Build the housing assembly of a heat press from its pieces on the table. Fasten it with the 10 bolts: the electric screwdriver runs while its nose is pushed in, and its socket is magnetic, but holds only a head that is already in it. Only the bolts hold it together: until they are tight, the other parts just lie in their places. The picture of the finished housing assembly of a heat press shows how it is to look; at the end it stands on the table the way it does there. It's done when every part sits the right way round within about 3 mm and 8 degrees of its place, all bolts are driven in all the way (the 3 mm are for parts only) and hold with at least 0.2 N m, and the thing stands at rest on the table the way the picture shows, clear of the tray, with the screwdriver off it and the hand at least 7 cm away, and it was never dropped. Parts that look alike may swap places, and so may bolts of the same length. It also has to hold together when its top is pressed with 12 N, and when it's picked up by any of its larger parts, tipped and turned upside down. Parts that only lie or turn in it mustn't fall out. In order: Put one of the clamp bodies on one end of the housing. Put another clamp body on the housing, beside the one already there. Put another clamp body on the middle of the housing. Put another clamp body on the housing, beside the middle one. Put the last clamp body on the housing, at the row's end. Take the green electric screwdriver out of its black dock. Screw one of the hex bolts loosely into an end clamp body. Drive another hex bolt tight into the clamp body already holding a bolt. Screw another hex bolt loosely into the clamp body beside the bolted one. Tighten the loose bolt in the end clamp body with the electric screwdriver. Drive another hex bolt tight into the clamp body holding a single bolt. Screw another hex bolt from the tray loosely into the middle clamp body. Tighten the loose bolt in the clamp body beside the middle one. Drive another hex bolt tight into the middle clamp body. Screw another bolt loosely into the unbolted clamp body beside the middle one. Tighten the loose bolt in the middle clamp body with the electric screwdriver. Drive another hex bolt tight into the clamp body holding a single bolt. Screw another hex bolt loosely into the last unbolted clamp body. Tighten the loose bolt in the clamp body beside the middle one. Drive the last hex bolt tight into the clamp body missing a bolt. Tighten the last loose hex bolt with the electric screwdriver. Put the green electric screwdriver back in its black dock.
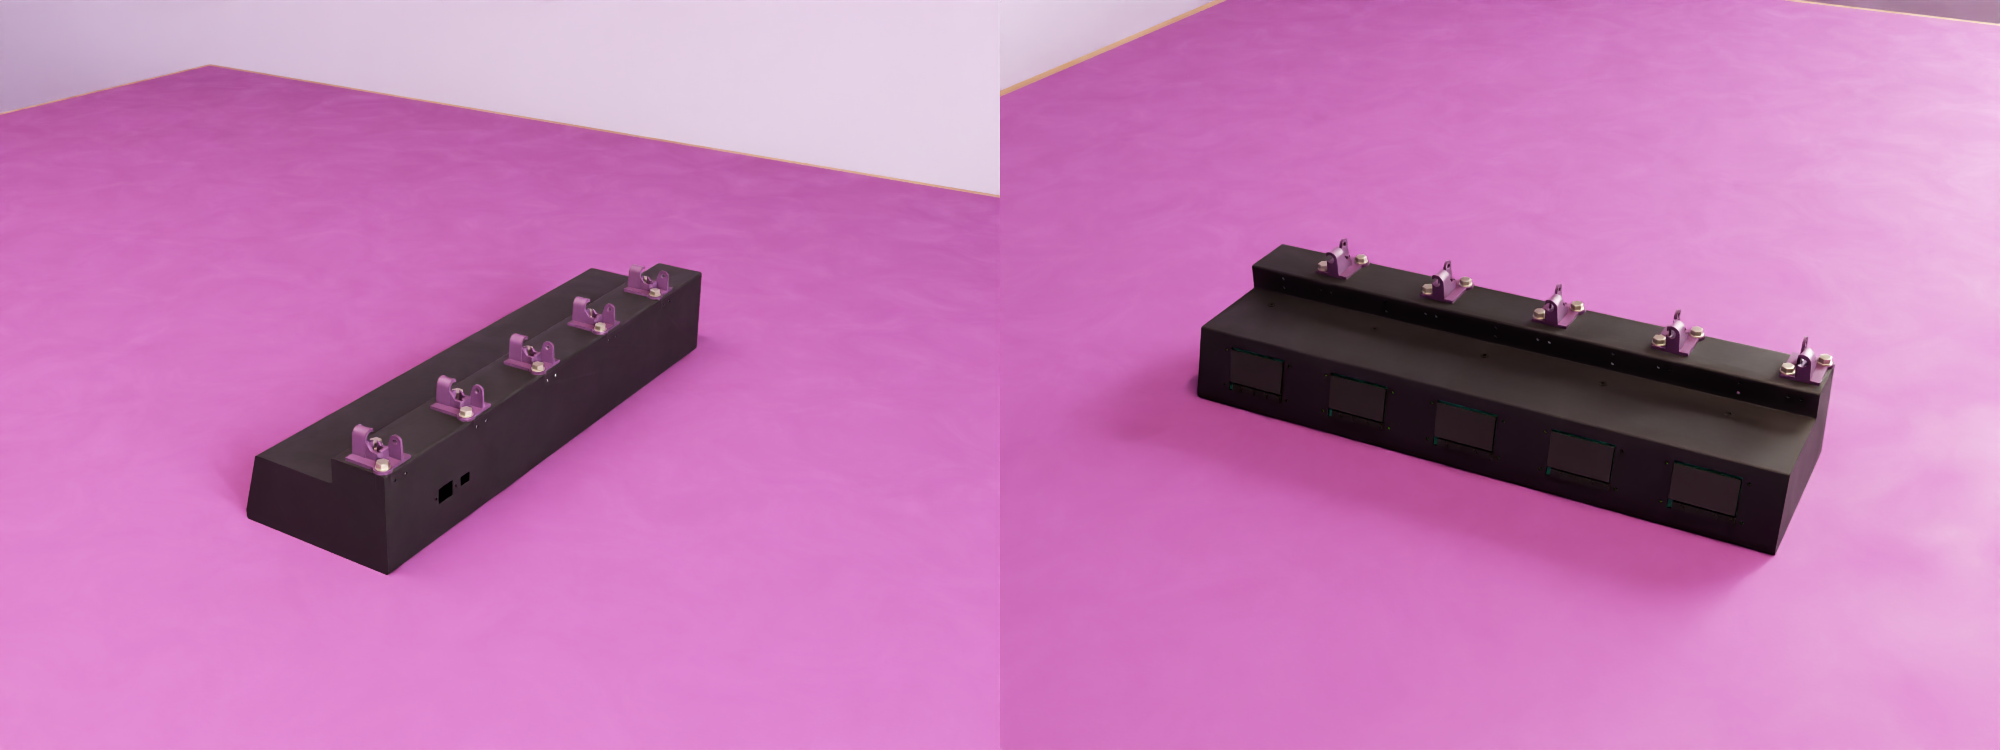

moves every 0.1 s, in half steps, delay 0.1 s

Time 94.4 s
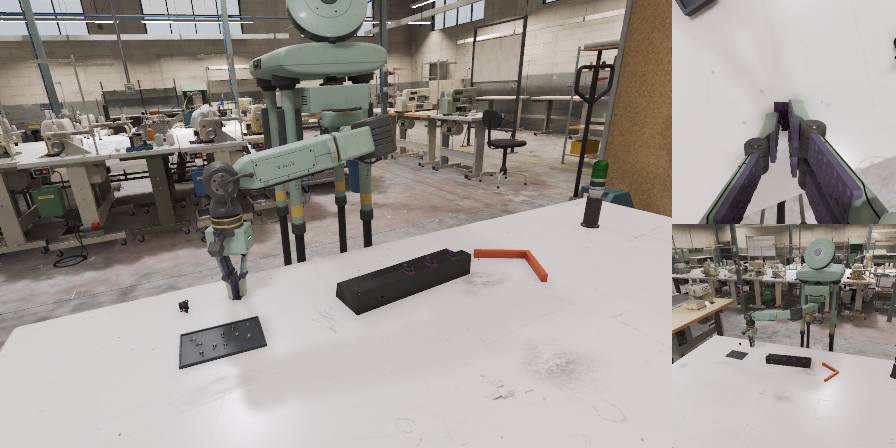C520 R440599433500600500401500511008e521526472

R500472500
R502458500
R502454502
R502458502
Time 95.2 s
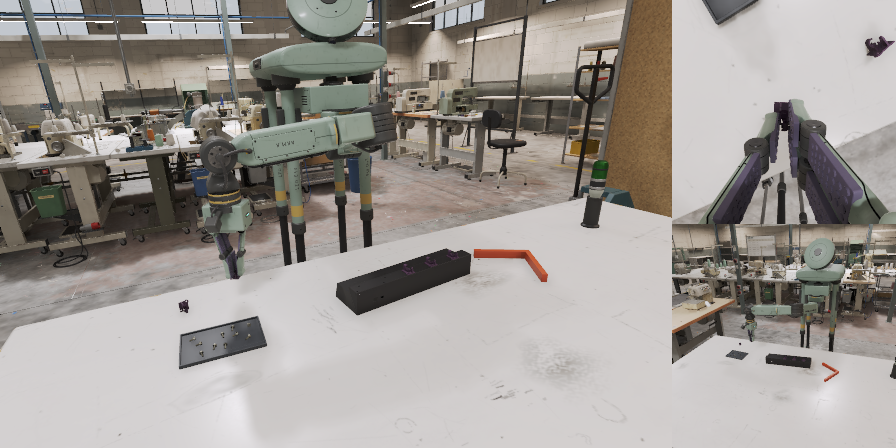C520 R441587434500600500401500511008e522520474

hold
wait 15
R512490498500498500500
R528476496500496500500
R550470494500490500500
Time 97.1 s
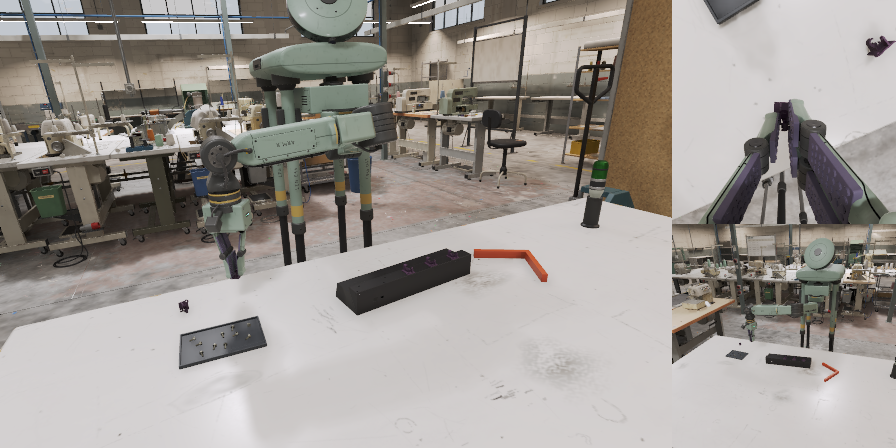C520 R442586433500600500401500511008e522519474

R569474491500482500500
R585480489502478500500
R593482488502476500500
R597484488500476500500
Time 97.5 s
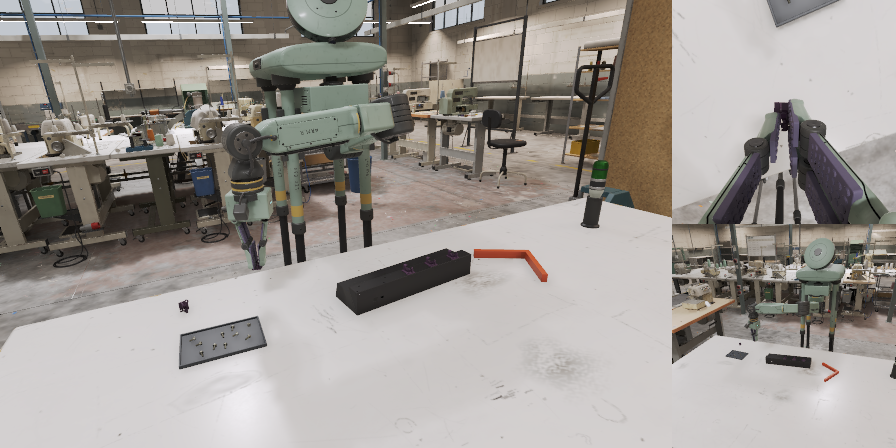C520 R456580432500600500400500499007e533516478

R595486490500476500500e565496532
R598488492502476498500
R595490490502476500500
R593492490500476500500
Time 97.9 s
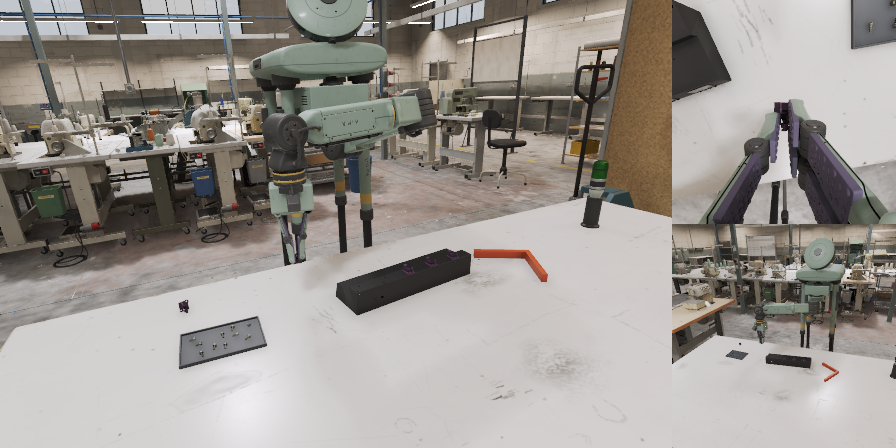C520 R478577429500600501402500480007e548514486

R595496490500476498500
R595498490500476498500
R593500490500476500500
R584504491500480500500
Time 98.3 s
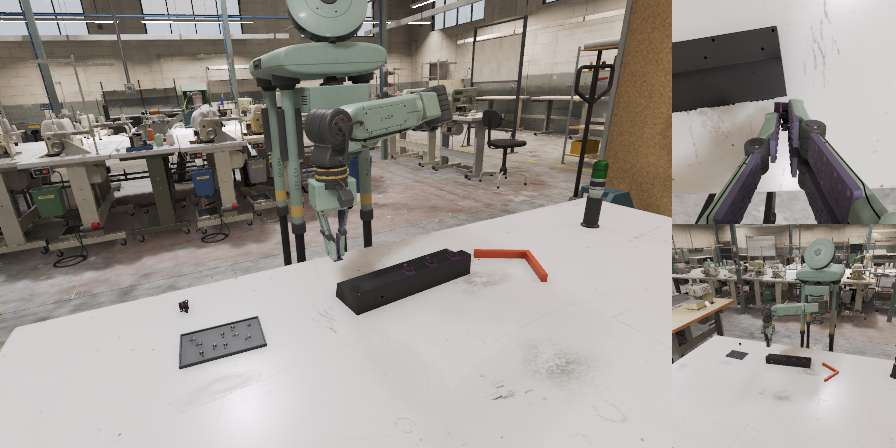C520 R499576427500600500407500463007e559513494

R570510495500482500500
R550512496500488498500
R536514495500494498500
R518510498
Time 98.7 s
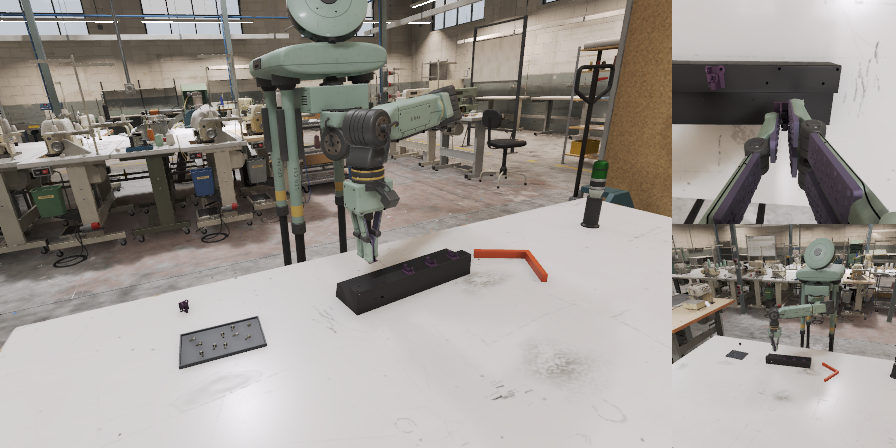C520 R514578426499600500413500451007e566514500

hold
hold
hold
hold
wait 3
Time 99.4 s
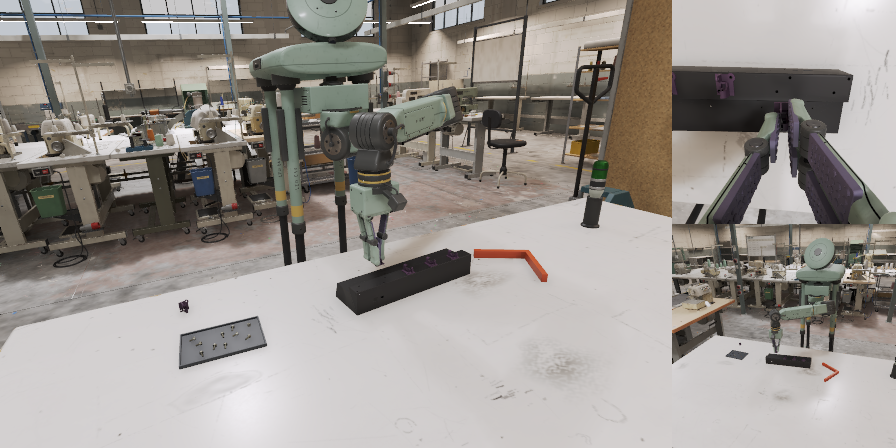C520 R516579426500600500413500450007e567514501

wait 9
R502500498
R507506491
R512512482
R512518480
R510520485
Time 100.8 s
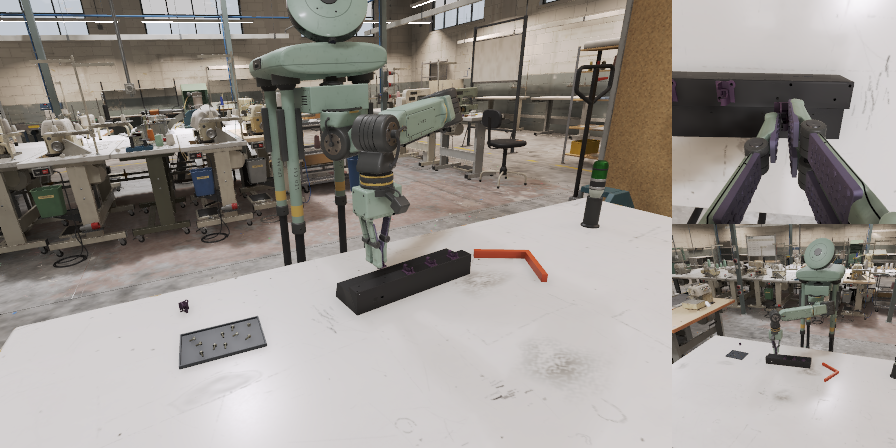C520 R518580424500600500413500450007e566515500

R507520491
R503516496500498500500
R500512498
R500510498
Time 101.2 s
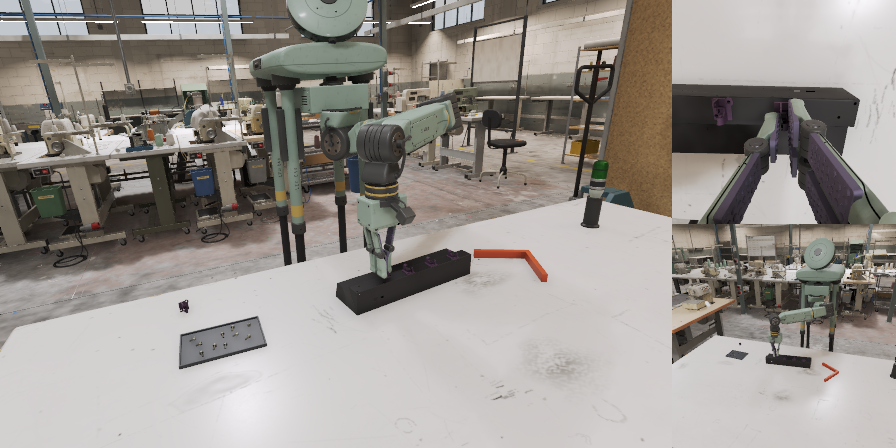C520 R519584421500600500414500450007e566518498

R500508500
hold
R500502502
R500502500
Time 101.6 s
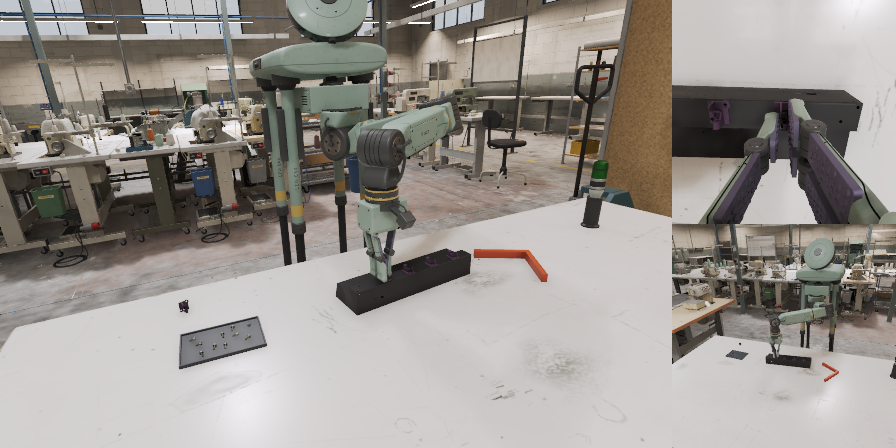C520 R519586421500600500414500449007e566519498

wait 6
R498502500
hold
hold
hold
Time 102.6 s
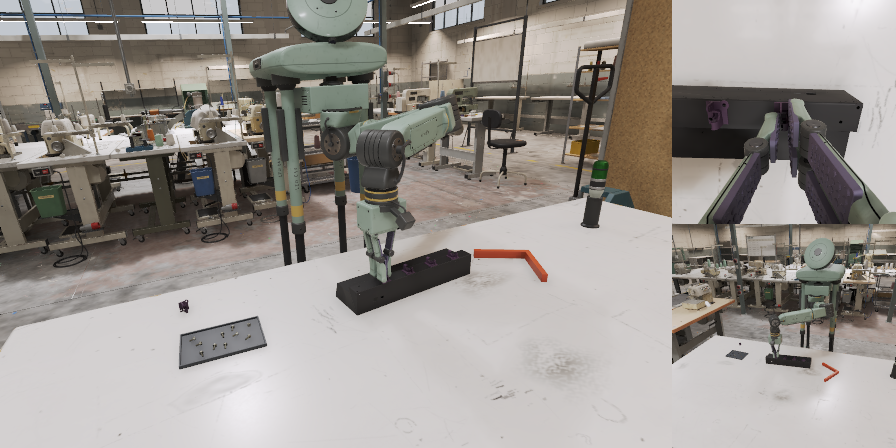C520 R519586421500600500414500449007e566519498

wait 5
R500500502500500500508
hold
hold
hold
hold
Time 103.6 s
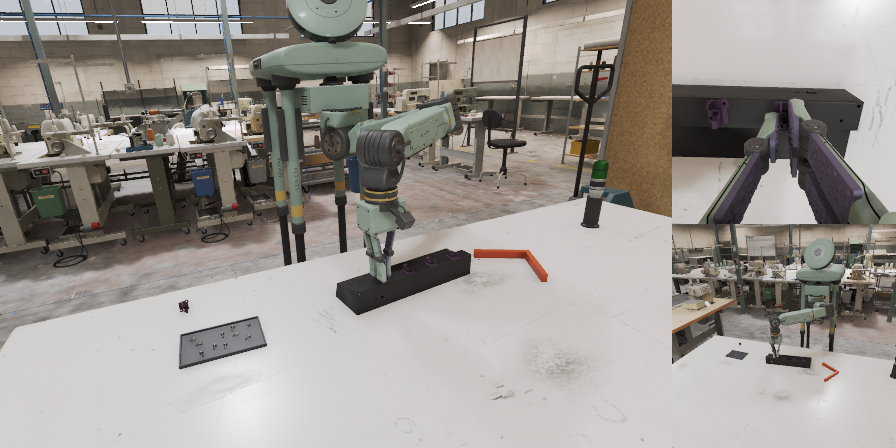C520 R519586421500600500414500449008e566519498

hold
R500500500500500500504
R498492500
R496482502
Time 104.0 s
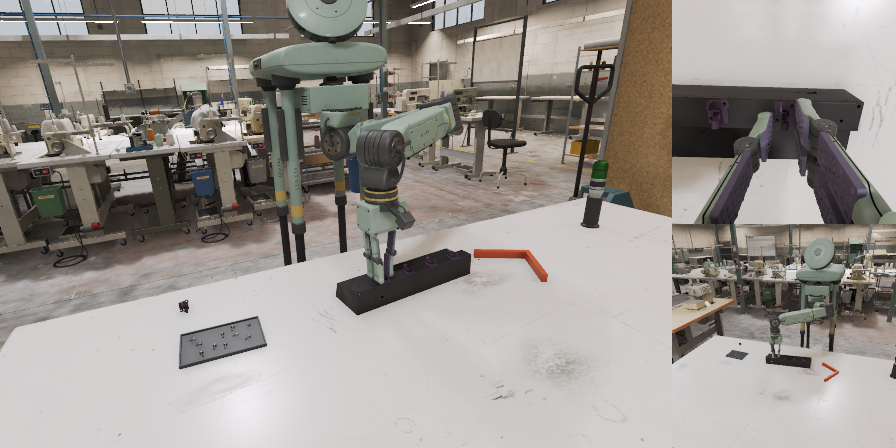C520 R519586421500600500414500449020e566519498

R495472509
R492470515
R490472519
R492480519
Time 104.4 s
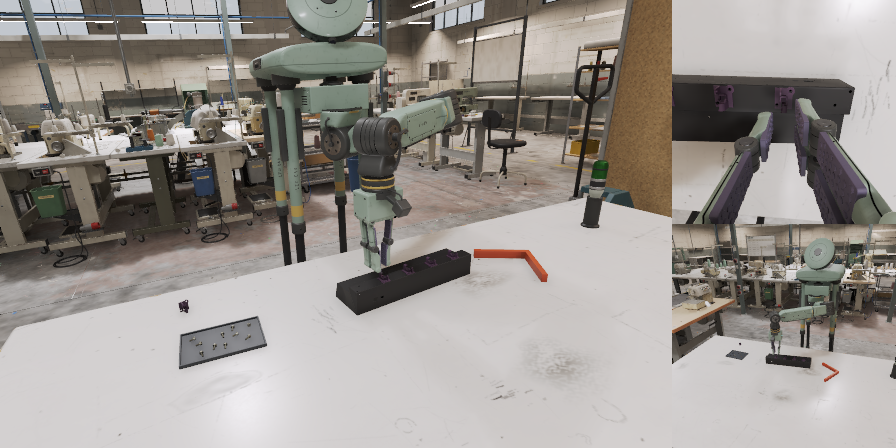C520 R518580424500600500414500449020e566516499

R495488511
hold
R498500500
hold
hold
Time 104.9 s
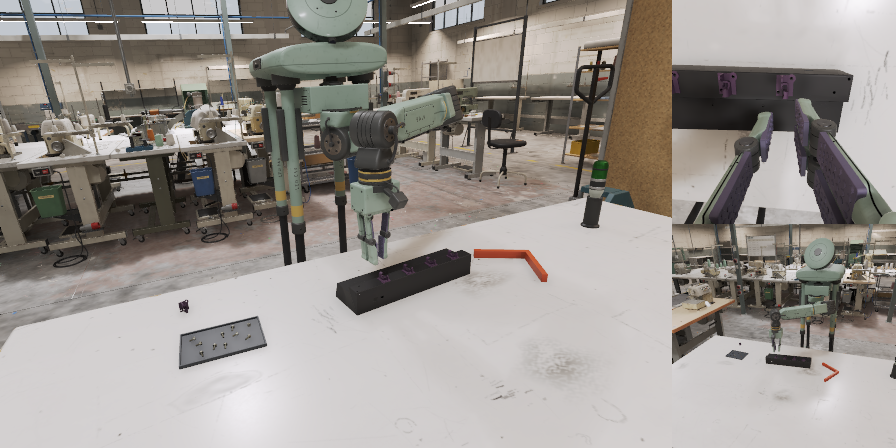C520 R517578426500600500414500449020e567514501

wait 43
R500500500500500500504
R486494500500504500500
R466486500500508500500
R444484501500520500500
R425486499500534500500
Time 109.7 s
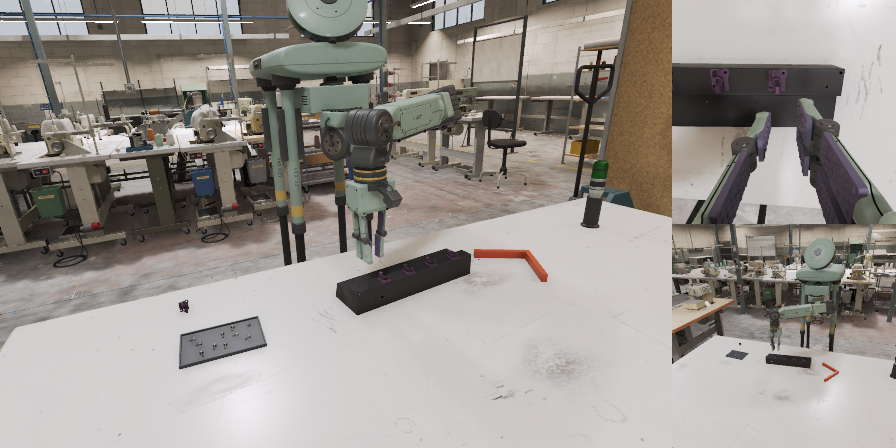C520 R513577426500600500412500452024e565513500

R413494497500540500500
R407500498500542500500
R403502498500542500500
R403500496500540500500
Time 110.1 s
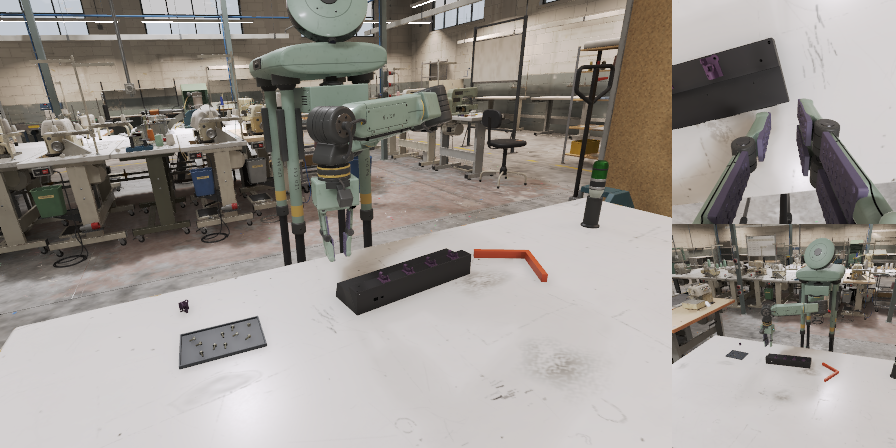C520 R495575425500600500402500479024e556513491

R405502498500540500500
R407506500500540500500
R403506500500542500500
R405506500500542502500
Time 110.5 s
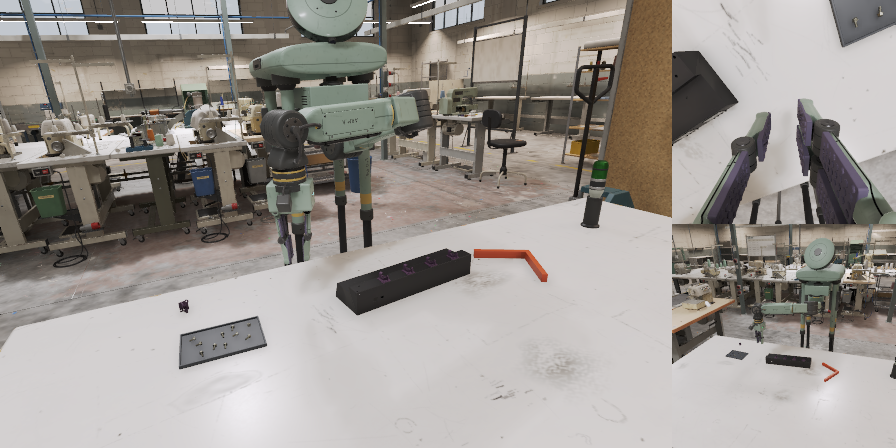C520 R474576425501600501401500510024e543515482

R407506500498540502500
R407508498498540500500
R405510498498540500500
R403512498500540500500
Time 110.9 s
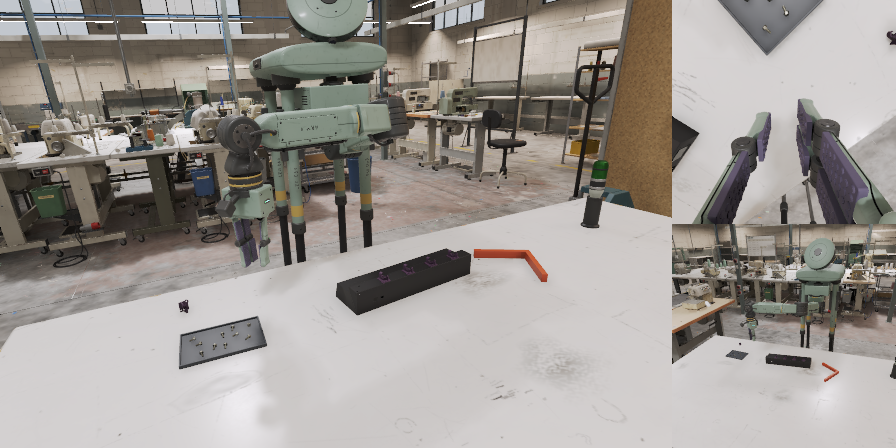C520 R453577425501600501409500541024e527518475

R405514498500542500500
R411514499498540502500
R421514500498536502500
R437514498498532500500
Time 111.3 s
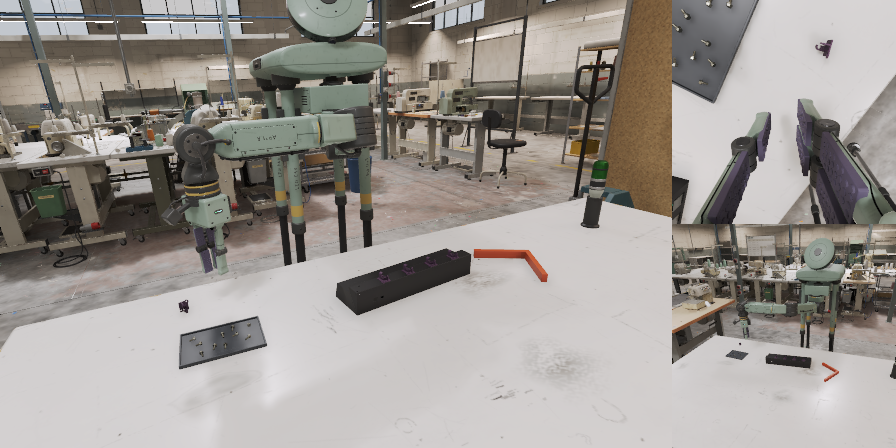C520 R432580424501600501426500567024e508521472

R453516498498520500500
R470516500
R484510500
R494504499
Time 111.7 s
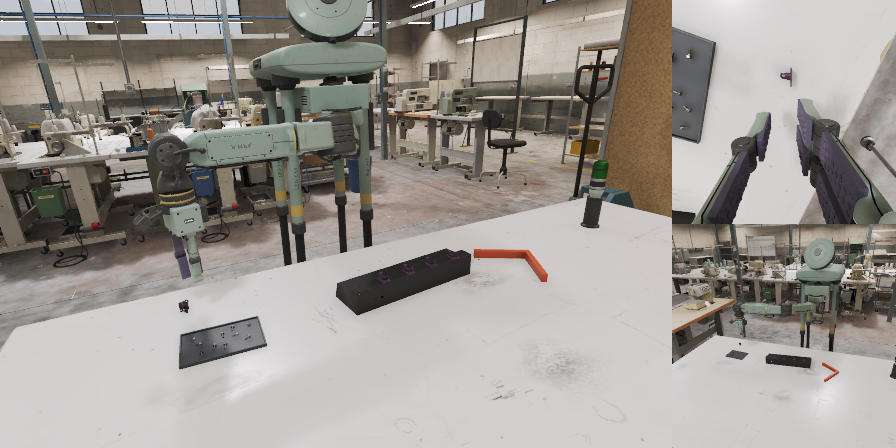C520 R421583424501600500437500578024e497524471

hold
hold
hold
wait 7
R498502498
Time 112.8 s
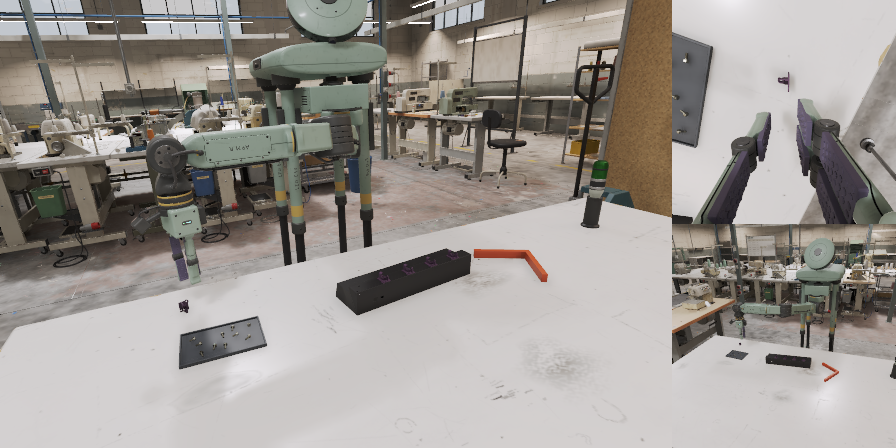C520 R420584424501600500437500577024e497524471

R489512491500502500500
R480526484
R475536481500502500500
R477540481
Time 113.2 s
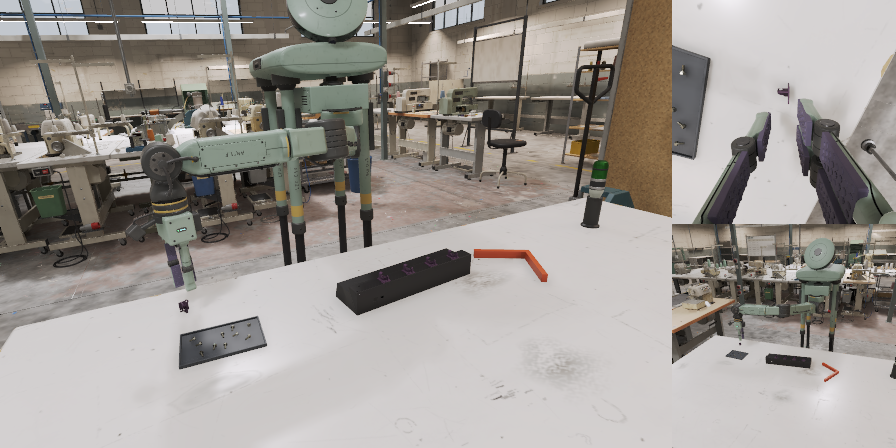C520 R417588421501600500437500578024e493526471

R486536488500502500500
R495528495
R499520496
R500512498
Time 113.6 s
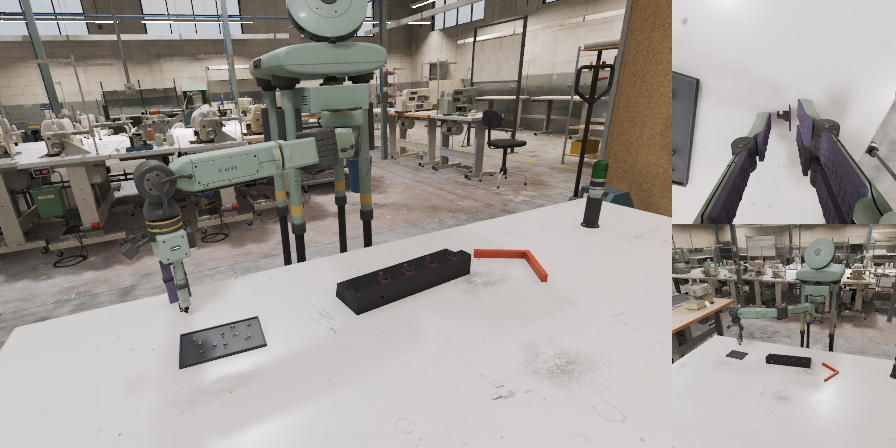C520 R415595419501600501438500579024e488531472

R500506500
R500506500
R500504500
hold
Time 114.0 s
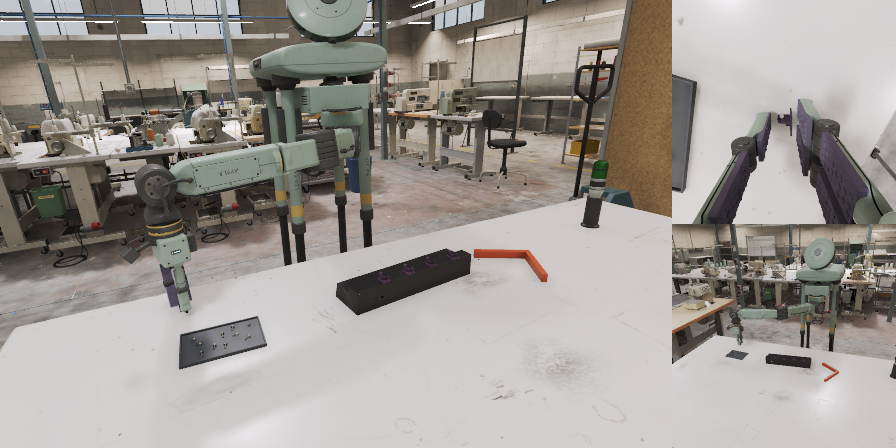C520 R415597419501600500438500579024e488532471

R500502502500500500483
hold
R500500500
hold
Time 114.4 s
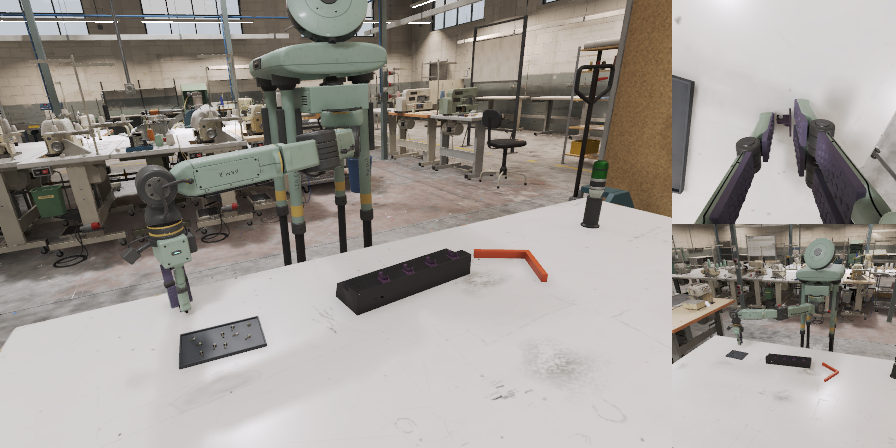C520 R415597419501600500438500579014e488532471

hold
hold
hold
R500496500
R500490500
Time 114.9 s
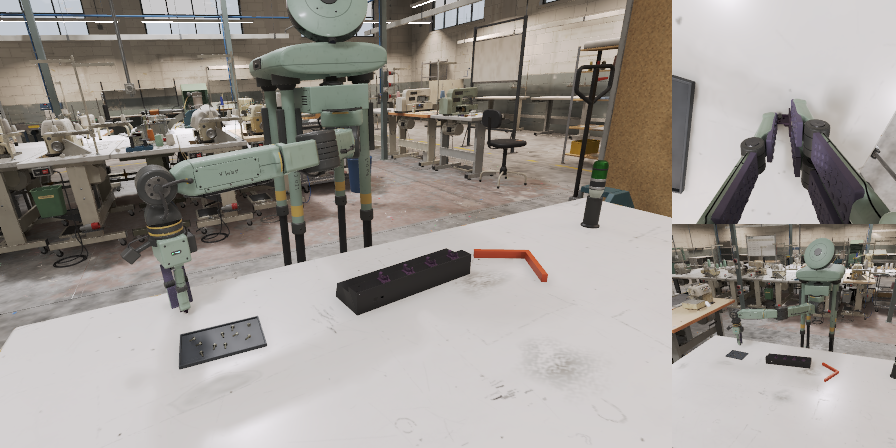C520 R415597419501600500438500579012e488532471

R502482500
R502480502
R502488500
hold
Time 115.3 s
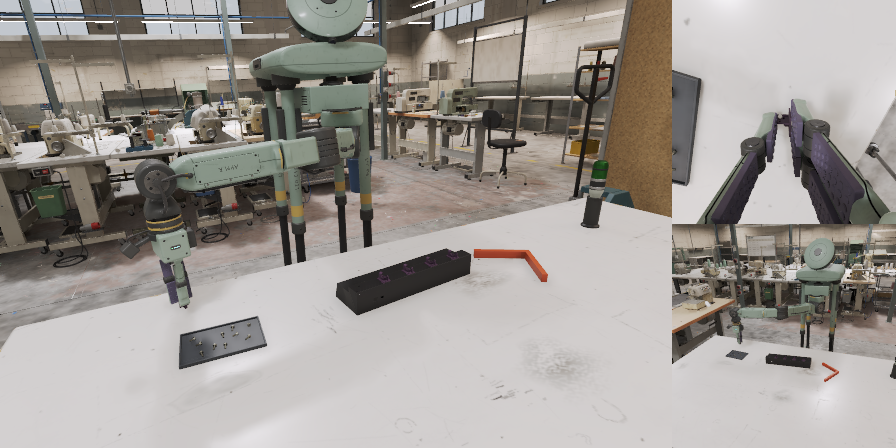C520 R415594419501600500438500579012e488530472

R500500500
hold
hold
hold
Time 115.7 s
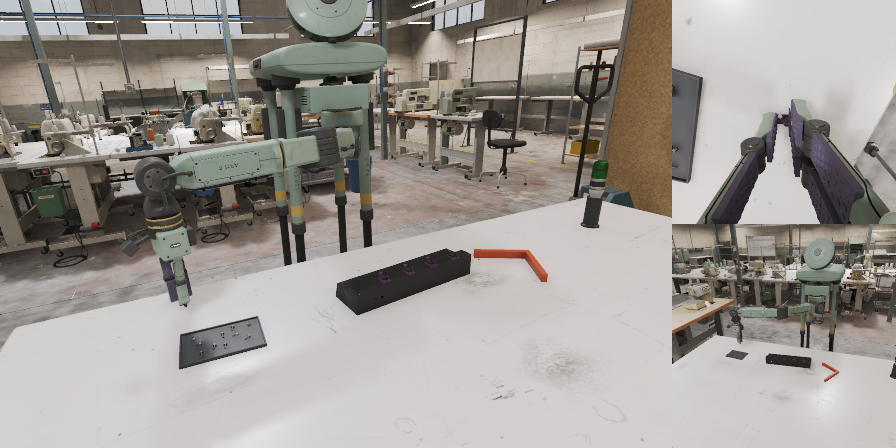C520 R415593419501600500438500579012e488530472

hold
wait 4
R500496500491500495500
R498492502478500483500
R497490504466500474500
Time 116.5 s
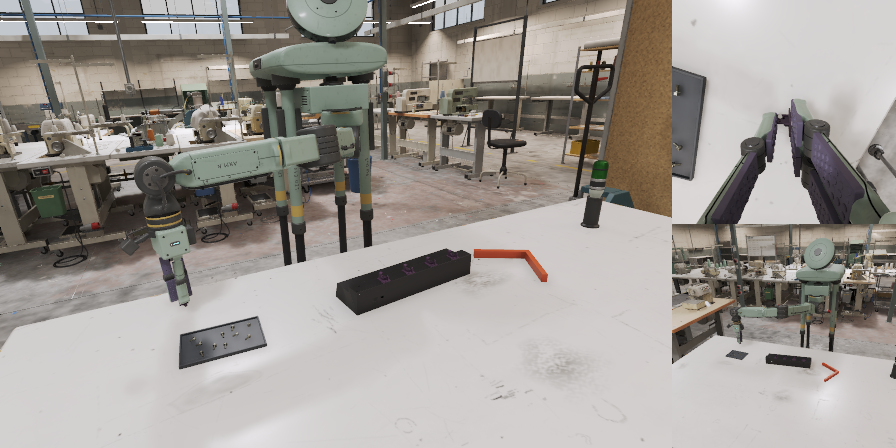C520 R415593419504600495438506578012e489529472

R493494507462500471500
R493502509462500471500
R493508509462500471500
R495510507464500472500
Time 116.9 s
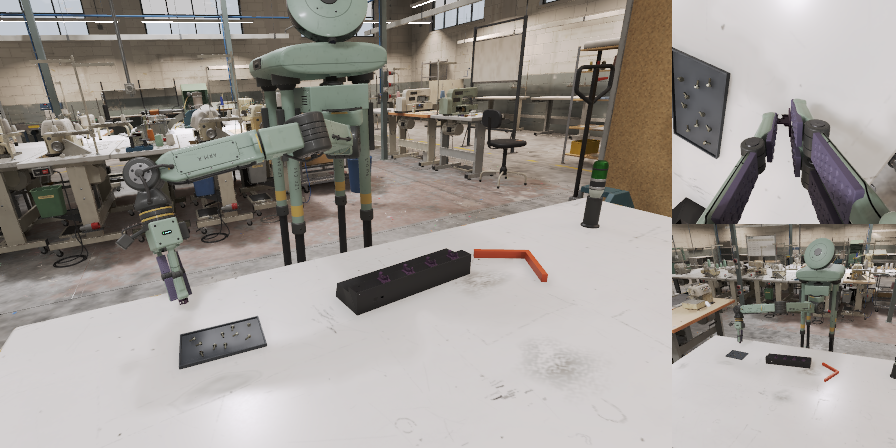C520 R414592421525591468444541572012e483523474

R497516504471500478500
R498518502480500484500
R498516500
R500512500
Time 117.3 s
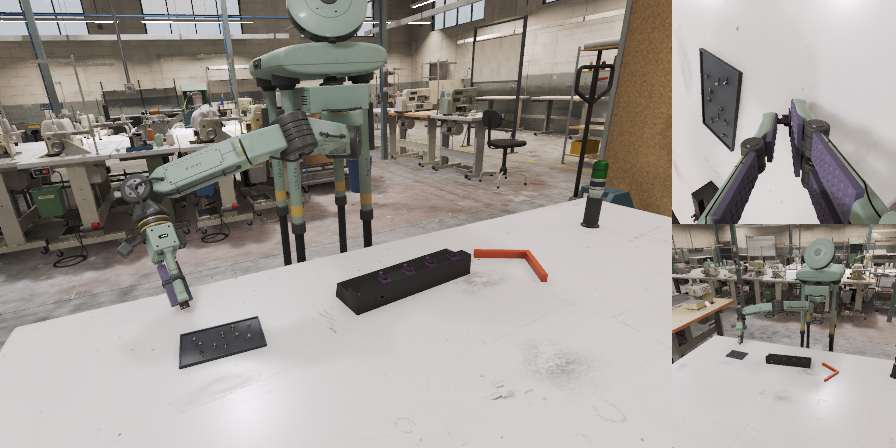C520 R413596421538579452451561562012e474523476

R502508500
hold
R500504500
R500502500500500500514
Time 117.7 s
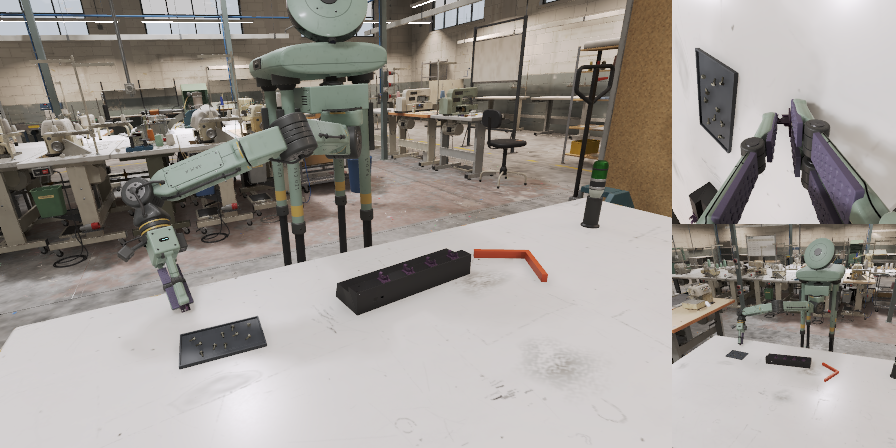C520 R413597421538579452451561562012e473524476

R500502500500500500508
hold
hold
R498496502
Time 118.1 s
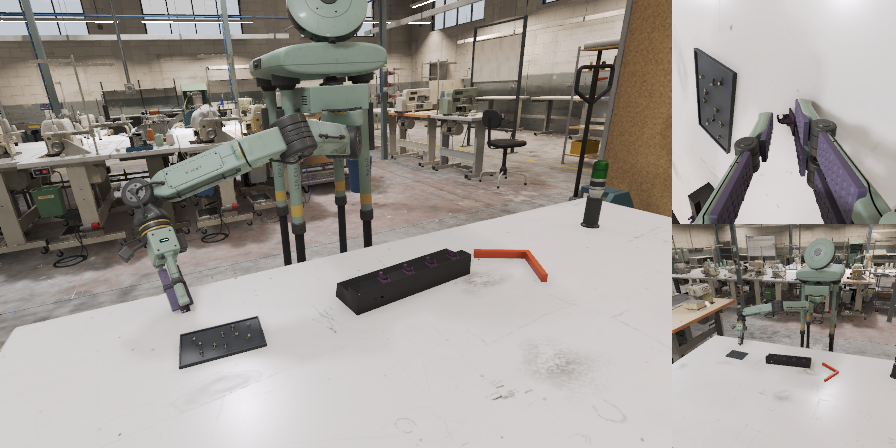C520 R413597421538579452451561562020e473524476

R497492504
R493484509500500500504
R492476513
R493480511
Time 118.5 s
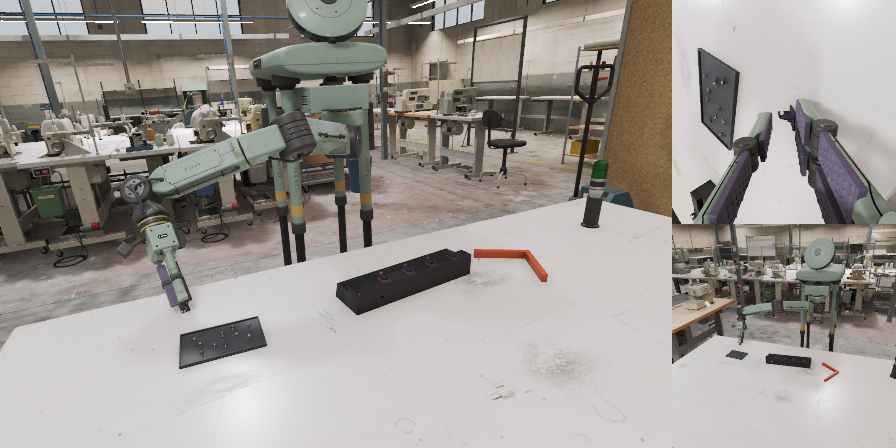C520 R412595423538579452451561562025e473523477

R497490506
hold
hold
hold
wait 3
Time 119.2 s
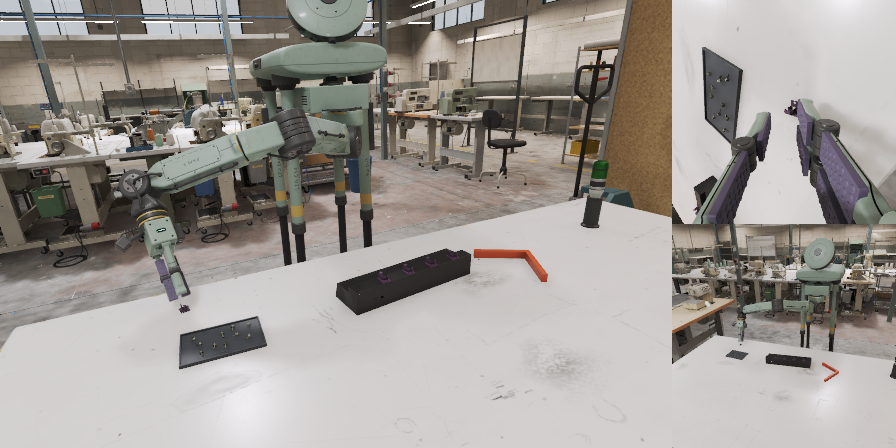C520 R412593424538579452451561562024e473522477

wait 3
R500492498504504498496
R503476496513516494500
R507466491525530493500
R509468489537546491500
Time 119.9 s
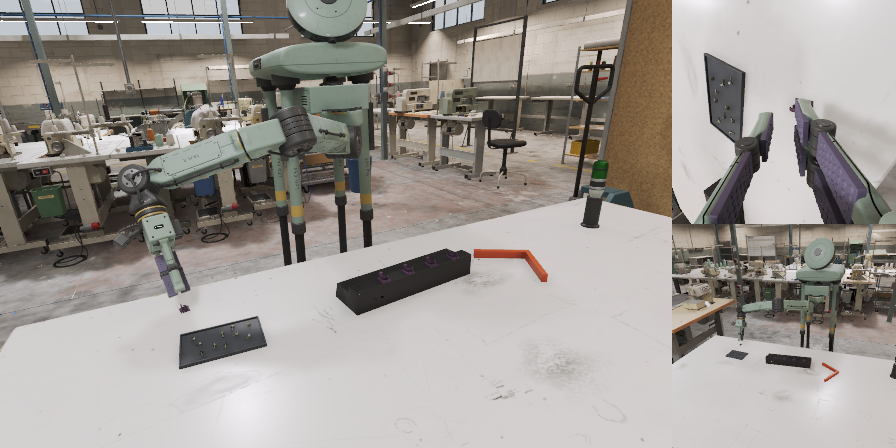C520 R412589423536581454459558570020e474520477

R507476489541556491500
R509480489541560493500
R509482489540562495500
R509484489538564497500
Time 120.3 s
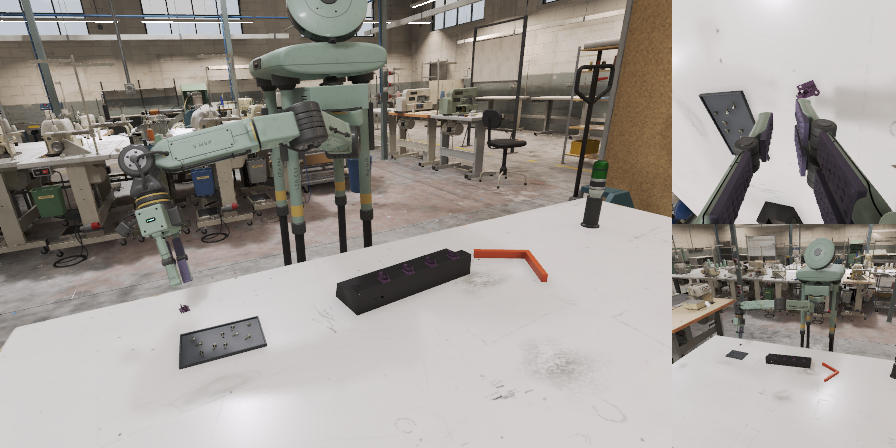C520 R414584421525592468497533594020e481518475

R509486489536564499500
R510488487535566504500
R510494487531566506500
R512496486527568509500
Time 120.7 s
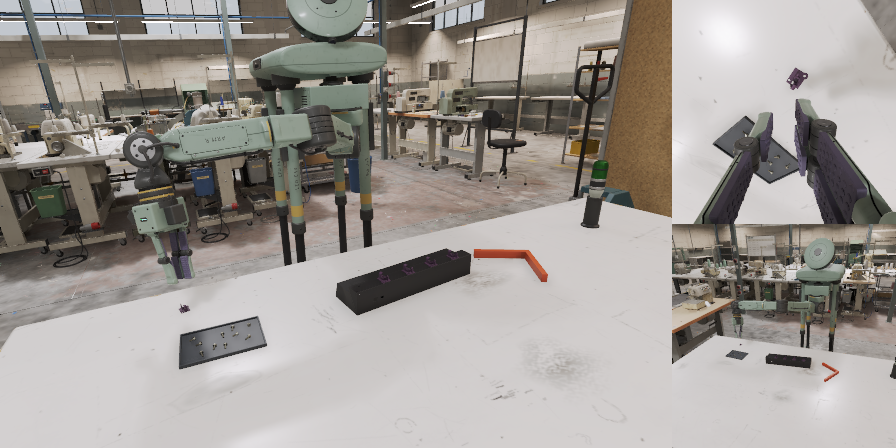C520 R416581418512598485544508589020e486520474

R509502489524562511500
R507510491517548510500
R505512495511530507500
R502508498504514503500
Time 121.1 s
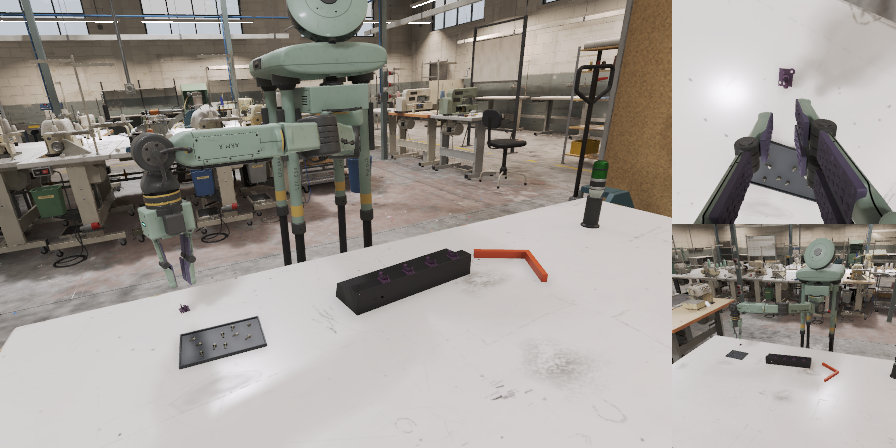C520 R418582416501600498576500565020e489524472

hold
hold
hold
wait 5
R495512509500502500500
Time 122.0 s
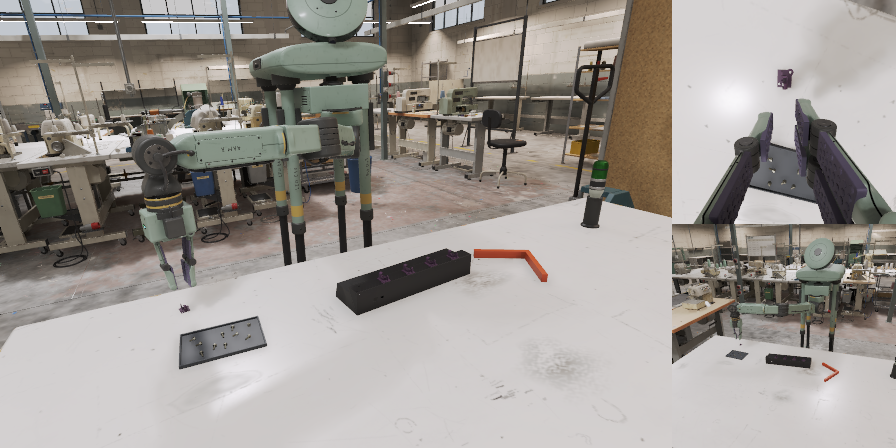C520 R418583416500600499579501562020e489525472

R486530518502504500500
R484548518
R486558514500504500500
R493550509
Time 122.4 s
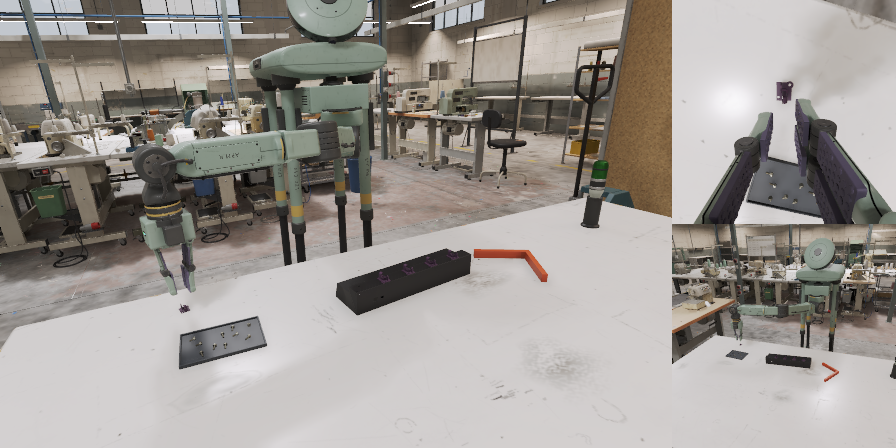C520 R415589419500600500580500560020e489528472

R498538502
R502526500
R500516500
R500510502
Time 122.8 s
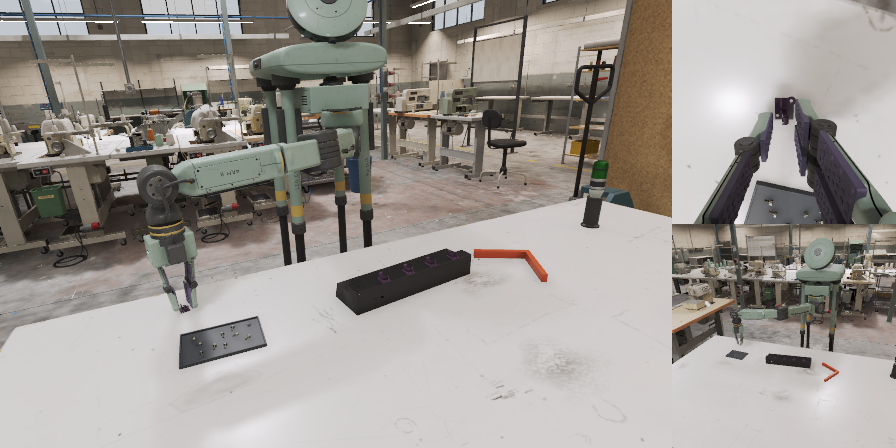C520 R415598420500600500580500559020e489532471

R498506502
R498506500
hold
hold
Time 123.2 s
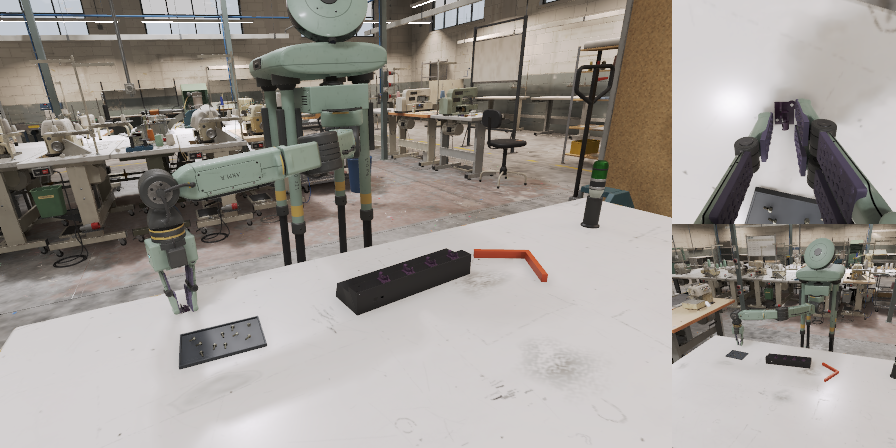C520 R414599420500600500580500559020e489533471

R500500500500500500486
hold
hold
hold
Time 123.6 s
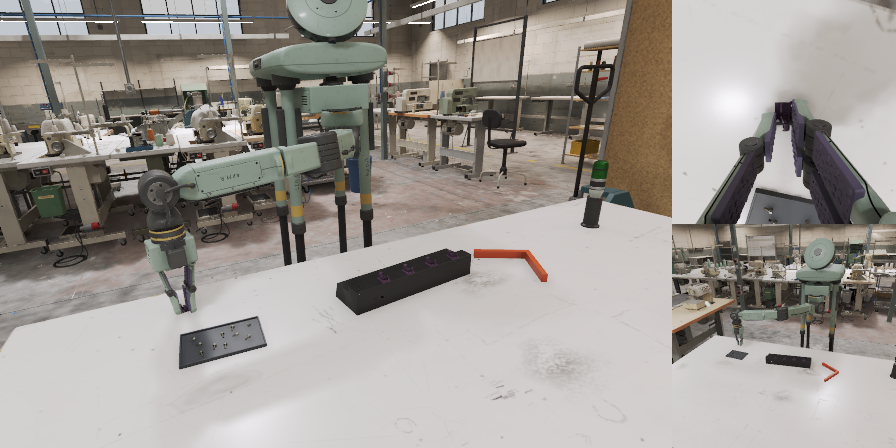C520 R414600420500600500580500559010e489533471

hold
hold
hold
R502492502500500500497
R502480502500500500497
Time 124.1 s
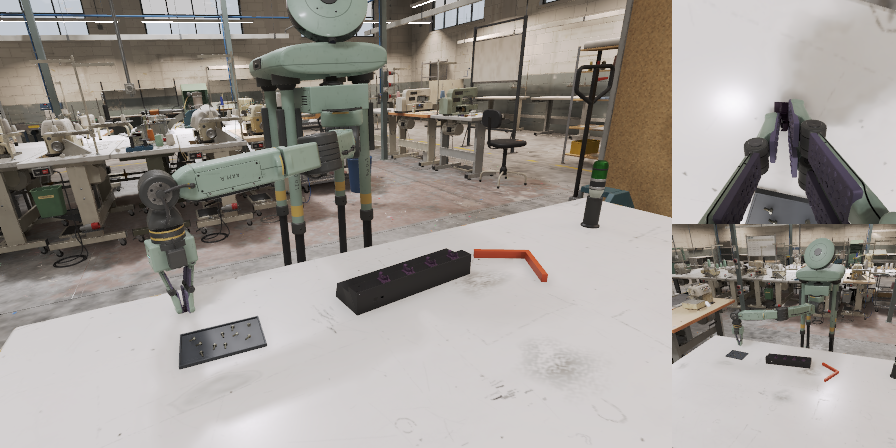C520 R414599420500600500580500559008e489533471

R500466502500500500497
R500456502500500500497
R500456502500500500497
R500460500500500498497
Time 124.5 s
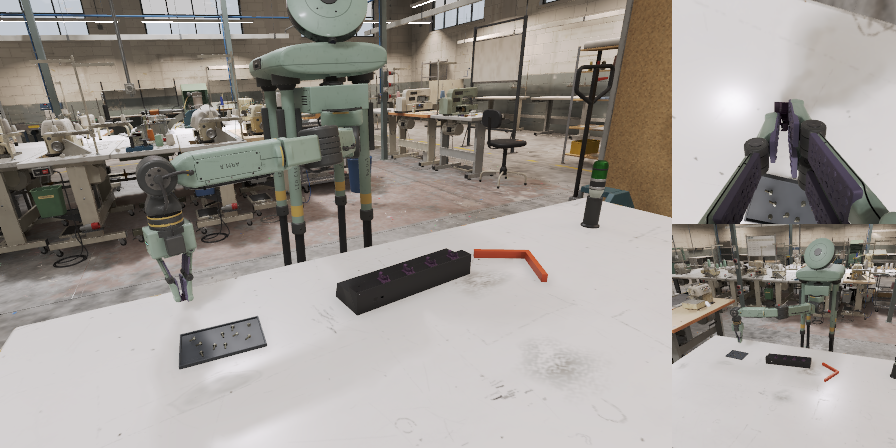C520 R415591420500600500580500559008e490530471

R500474498500500498497
R500490500500500500497
R500500500500500500497
hold
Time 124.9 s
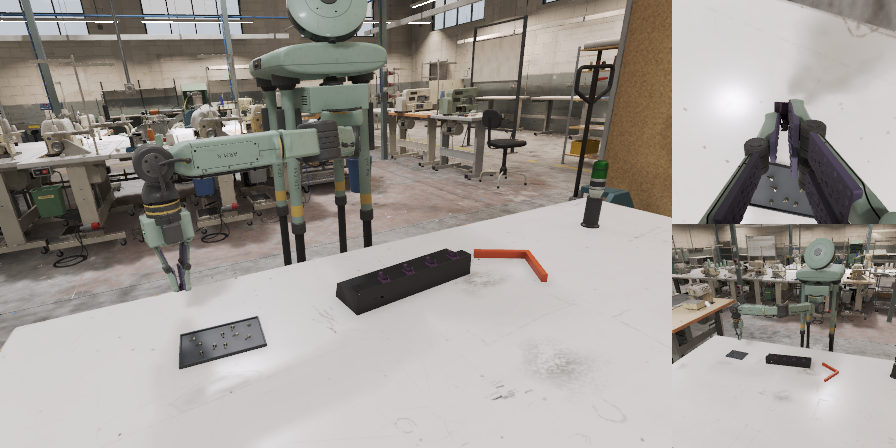C520 R415587420500600499580500559008e489527472

hold
hold
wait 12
R504498499500498500500
R515486494500490500500
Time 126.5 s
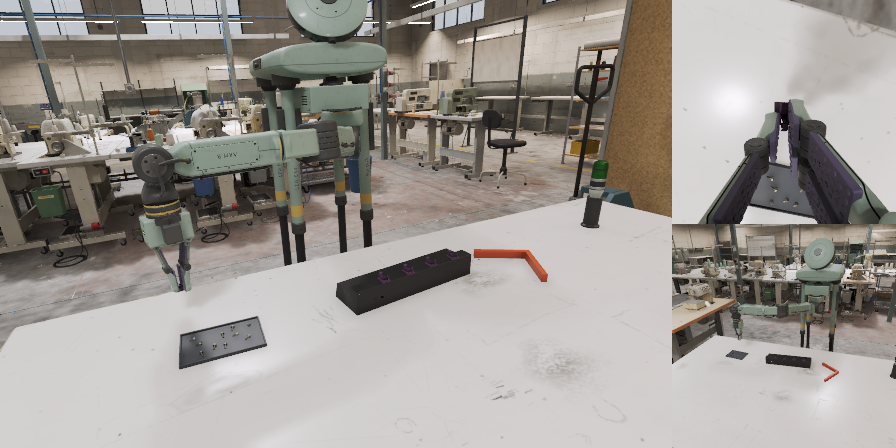C520 R415587420501600499580500560008e489527472

R533474488500480502500
R552472481500454502500
R569478475500426502500
R577478474502416502500
